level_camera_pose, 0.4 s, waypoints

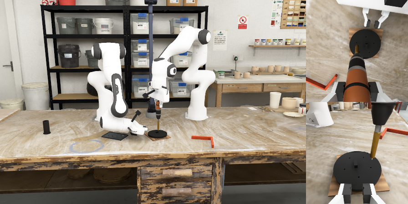R -55 551 1552, 91 25 34, 35 0 -94, 16. L 35 396 1548, -1 100 0, -46 0 89, 32. Camera 618, 0 24 97, 100 0 0
R486638638591525534535500406016 L509599637499600500454500589032

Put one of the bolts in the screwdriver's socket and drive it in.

L509603637500600500454500589000
